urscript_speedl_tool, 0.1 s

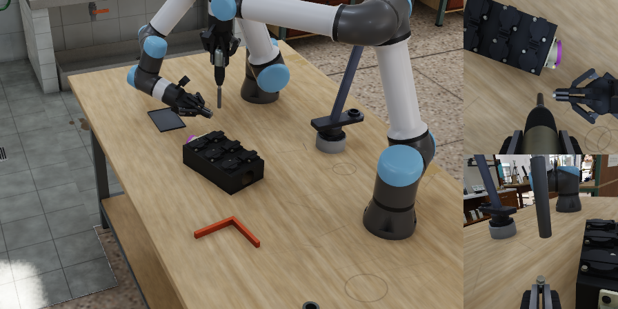R -69 1084 1888, 87 26 -41, -45 9 -89, 3. L -22 870 1856, -1 100 -2, -89 0 46, 34. Camera 1946, 1 55 83, 100 -2 0

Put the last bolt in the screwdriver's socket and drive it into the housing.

speedl(in_tool([0.061, -0.005, 0.088, -0.11, 0.19, -0.39]), a=5) # right
rq_move(255) # right
speedl(in_tool([0.000, 0.000, 0.000, 0.00, 0.00, 0.00]), a=5) # left
rq_move(183) # left
